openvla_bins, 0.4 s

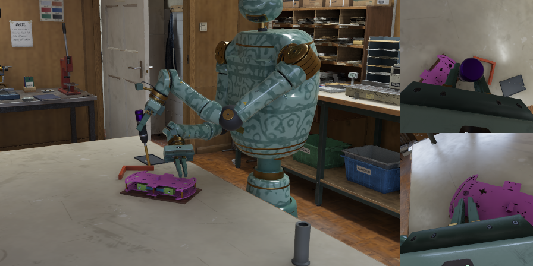R -63 148 1802, 20 73 -66, -97 5 -24, 9. L -228 -25 1856, -53 84 16, -7 -23 97, 32. Base. Camera 626, 1 -97 -23

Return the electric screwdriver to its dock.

128 132 129 128 128 128 22 122 135 131 128 128 128 0 128 128 128
